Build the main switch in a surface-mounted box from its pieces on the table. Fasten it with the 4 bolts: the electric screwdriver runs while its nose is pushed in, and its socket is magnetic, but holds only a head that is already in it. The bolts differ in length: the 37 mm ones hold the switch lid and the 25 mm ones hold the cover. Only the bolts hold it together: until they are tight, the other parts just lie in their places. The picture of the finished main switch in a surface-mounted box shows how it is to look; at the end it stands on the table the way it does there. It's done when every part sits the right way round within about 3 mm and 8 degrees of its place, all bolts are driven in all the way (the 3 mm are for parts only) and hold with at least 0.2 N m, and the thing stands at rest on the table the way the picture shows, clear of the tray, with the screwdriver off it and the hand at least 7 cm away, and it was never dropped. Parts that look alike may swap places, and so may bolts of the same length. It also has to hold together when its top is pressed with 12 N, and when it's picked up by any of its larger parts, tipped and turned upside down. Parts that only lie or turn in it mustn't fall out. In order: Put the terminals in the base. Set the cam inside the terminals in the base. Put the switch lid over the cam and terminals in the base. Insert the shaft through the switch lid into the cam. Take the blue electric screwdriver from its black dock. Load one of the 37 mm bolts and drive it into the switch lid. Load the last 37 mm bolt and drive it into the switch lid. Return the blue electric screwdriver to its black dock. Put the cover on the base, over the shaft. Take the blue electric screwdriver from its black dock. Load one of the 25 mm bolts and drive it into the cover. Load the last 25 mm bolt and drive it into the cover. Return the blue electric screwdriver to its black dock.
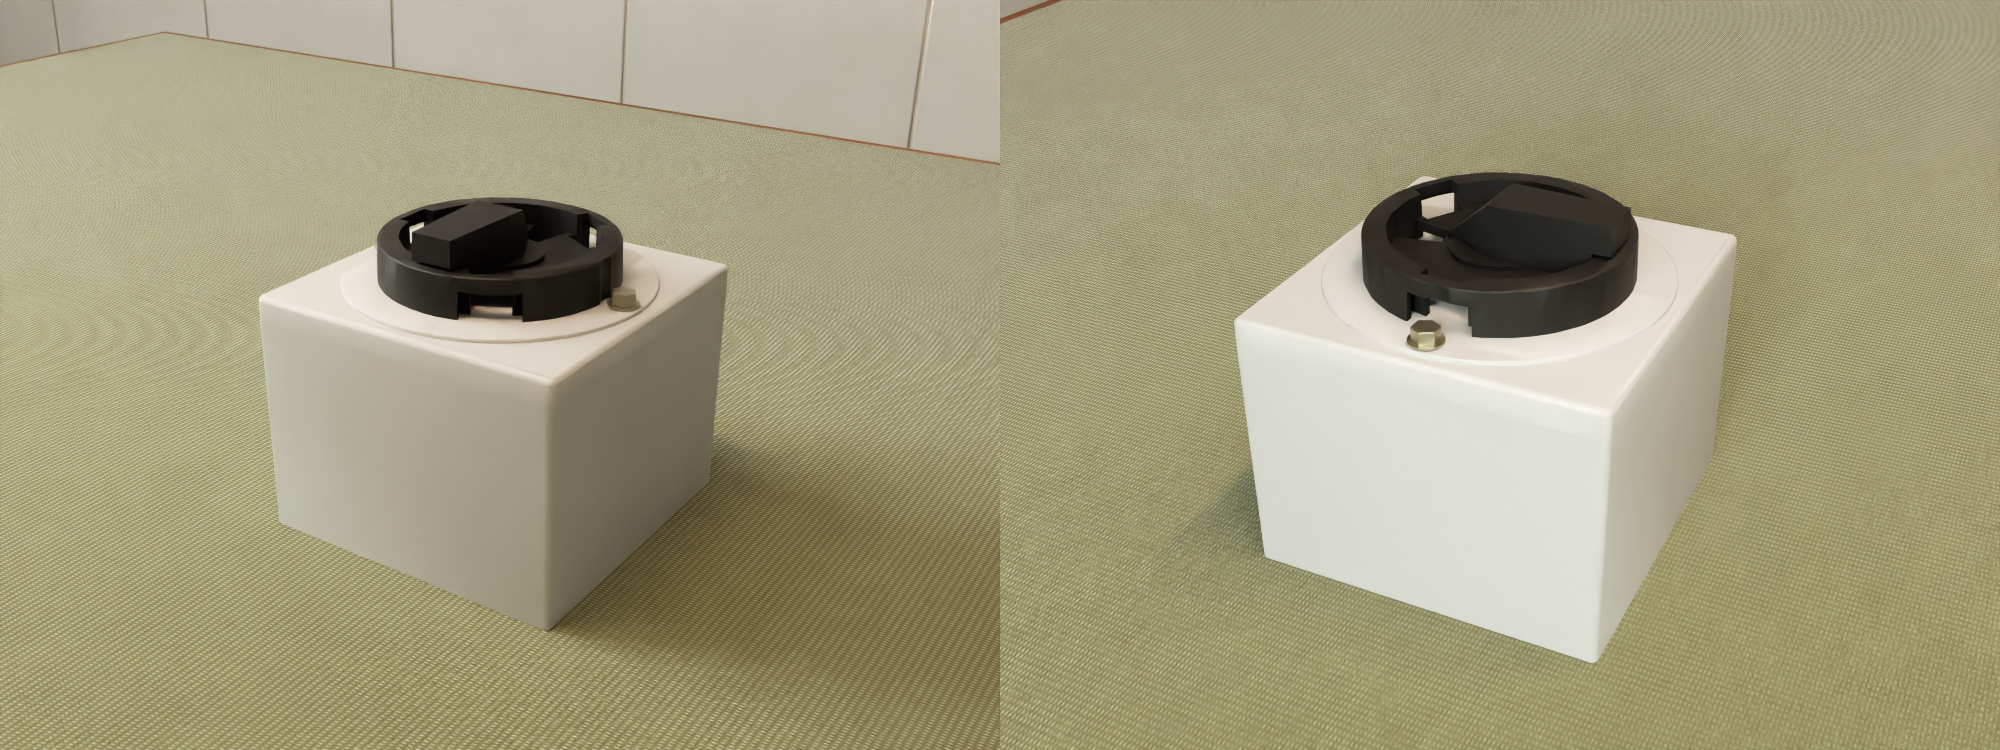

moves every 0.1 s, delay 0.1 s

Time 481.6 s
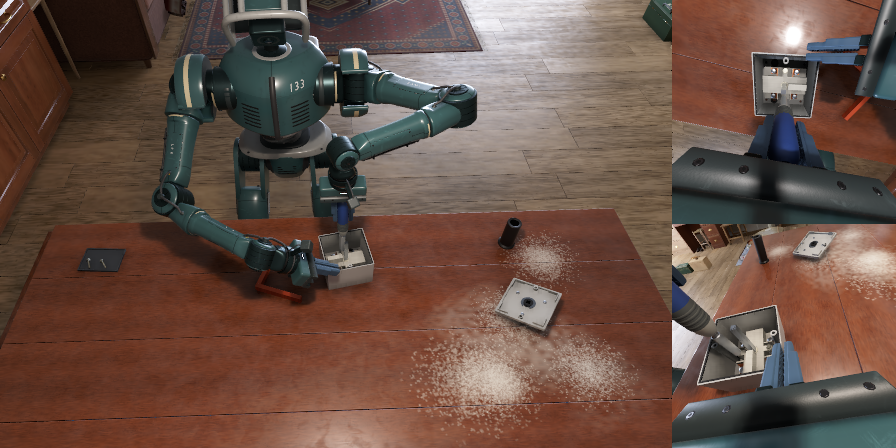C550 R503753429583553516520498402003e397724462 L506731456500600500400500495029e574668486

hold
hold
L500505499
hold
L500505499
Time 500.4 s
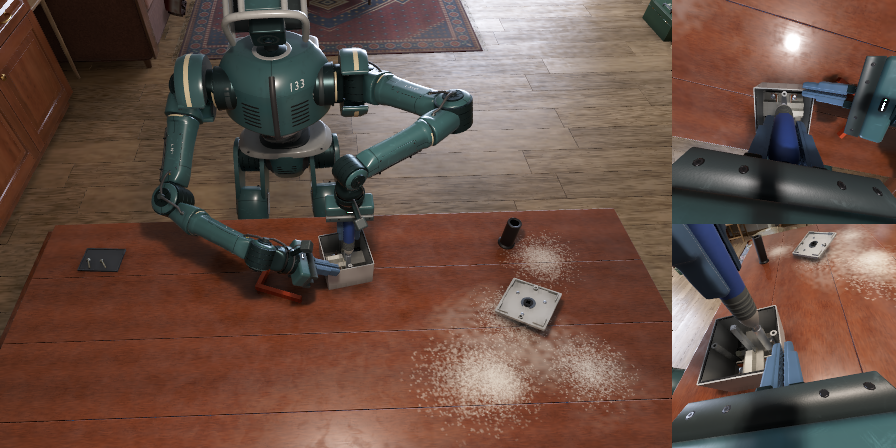C550 R503753429583553516520498402003e397723463 L509731441500600500400500495029e571669483

L500477499
L501476498
R498508501 L500472499
R498502501 L500466499
R499490500 L500465499
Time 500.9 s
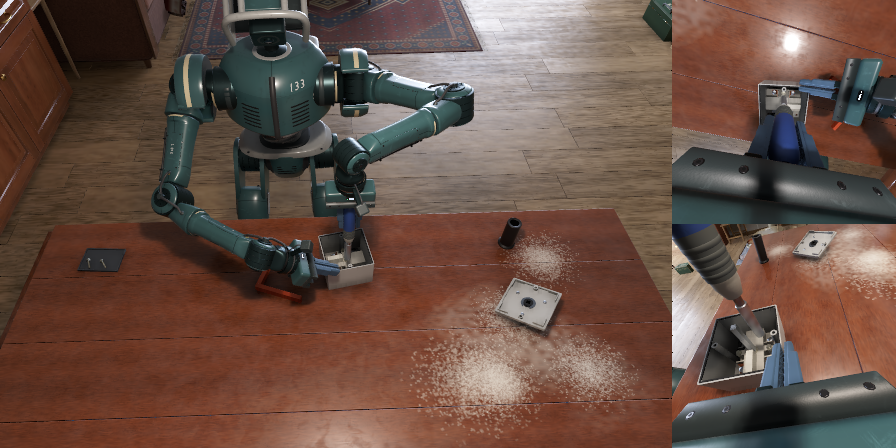C550 R503753429583554516520499402003e397723462 L509718441499600500400499495029e571665484

R500474500 L500468499
R500463500 L500476500
R500463501 L500486501e498491503
R500470500 L500493500
R500480500
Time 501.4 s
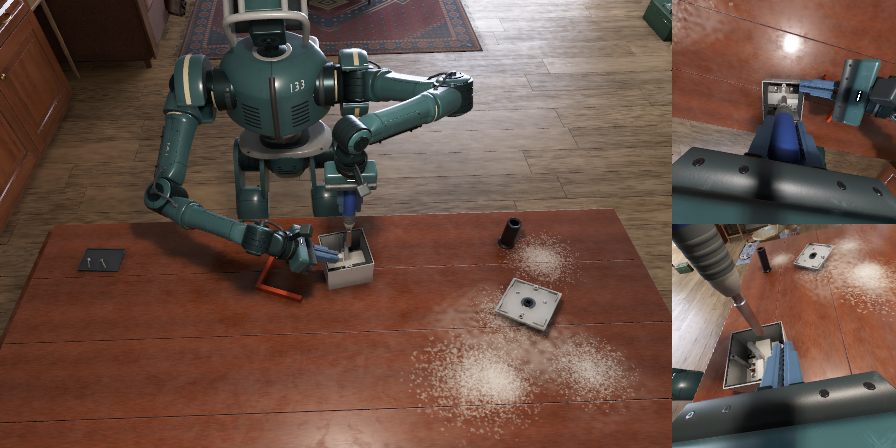C550 R503738429582555516520499402003e395716459 L509705441499600500400499495029e569659486

R500490500
hold
hold
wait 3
B500502500
B500505500
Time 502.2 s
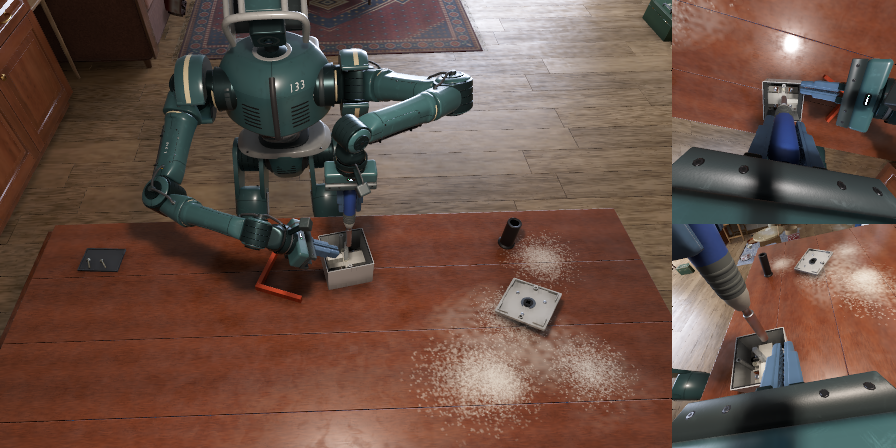C550 R503734429582555516520499402003e395714458 L509705441499600500400499495029e569659486

B500509500
B500512500
B500515500
B500519500
B500522500
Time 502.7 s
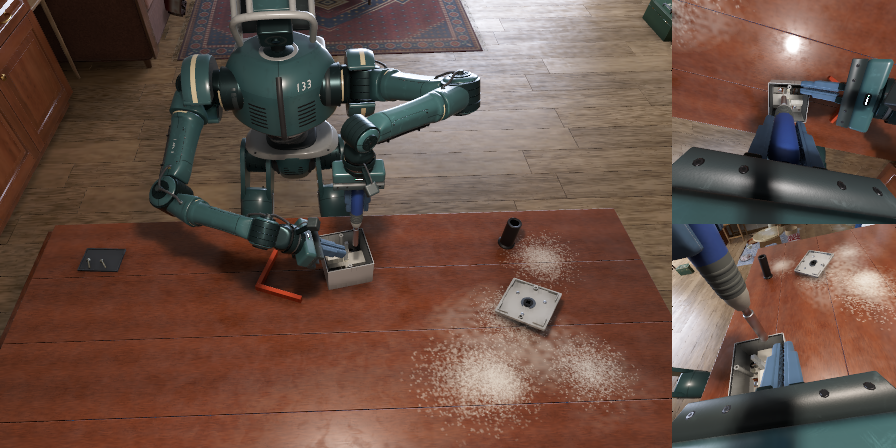C550 R508734429582555516520499402003e400714458 L515705441499600500400499495029e574659486

B500525500
B500527500
B500530500
B500531500
B500533500
